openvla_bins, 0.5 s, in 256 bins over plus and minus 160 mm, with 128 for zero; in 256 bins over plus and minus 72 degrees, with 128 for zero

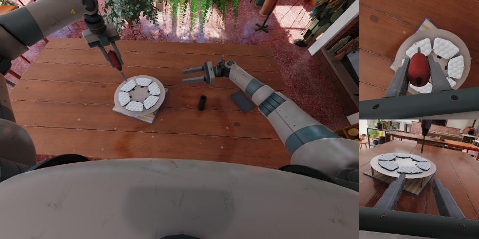R 31 -256 763, -98 11 13, -5 -90 43, 60. L -325 -293 665, 0 43 90, 89 -41 19, 36. Base. Camera 703, 0 -43 -90

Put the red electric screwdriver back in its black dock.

128 128 128 128 128 128 119 210 145 108 128 128 128 0 128 128 128
